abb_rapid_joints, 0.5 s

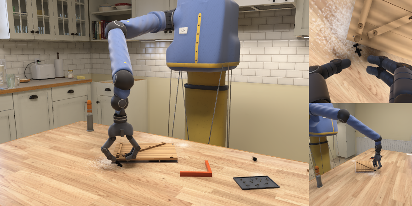R joints 82 2 -125 53 -56 13 11, 907 26 37, -1 1 -100, -74 67 1, 40, tips 0 -36 162, 15 26 160, -15 26 160. Torso joints 877. Base. Camera 1829 785 523, -83 -53 -19, -53 84 0
MoveAbsJ [81.7,1.6,-124.6,53.4,-56.0,13.1,10.7], vmax, fine, tool0;
g_MoveTo 39.7;
Set_thumb [0.0,-36.0,161.5];
Set_index [15.2,25.9,159.9];
Set_middle [-15.2,26.4,159.8];
Set_torso [876.7];
Set_base [0.0,0.0,0.0];

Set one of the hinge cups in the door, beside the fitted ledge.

g_MoveTo 26.6;
Set_thumb [0.0,-26.1,158.1];
Set_index [15.2,24.3,159.9];
Set_middle [-15.2,22.5,159.9];
